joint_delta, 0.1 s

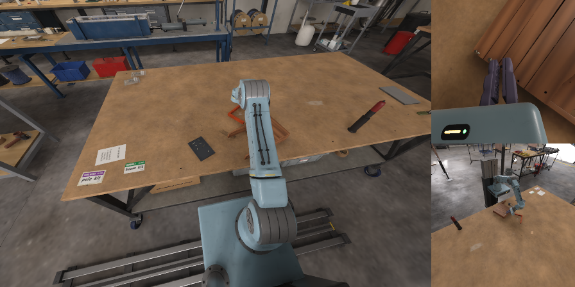R joints 8 61 -3 70 -78 96 -76, 616 -240 77, -41 -72 -56, -87 50 0, 6. Torso joints 455. Base. Camera 13 170 675, 60 -12 -79, -20 -98 0

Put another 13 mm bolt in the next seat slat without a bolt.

R489510485494489515493494 B500500500
